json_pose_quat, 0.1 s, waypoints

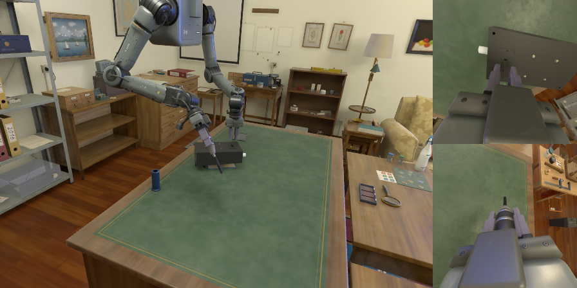R 390 -406 320, 64 -30 -71, 15 -86 49, 37. L 338 52 177, 0 0 -100, -84 -54 0, 22. Base. Camera 789 -1315 750, -34 85 -40, 92 39 5
{"right": {"position": [0.390, -0.406, 0.320], "rotation": [0.217, 0.912, 0.157, 0.313], "gripper": 0.037}, "left": {"position": [0.338, 0.052, 0.177], "rotation": [0.002, 0.877, -0.481, 0.001], "gripper": 0.022}, "base": [0.000, 0.000, 0.000]}

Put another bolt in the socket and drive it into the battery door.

{"right": {"position": [0.390, -0.405, 0.322], "rotation": [0.216, 0.912, 0.159, 0.311], "gripper": 0.027}, "left": {"rotation": [0.003, 0.875, -0.485, 0.001]}, "base": [0.000, 0.008, 0.000]}
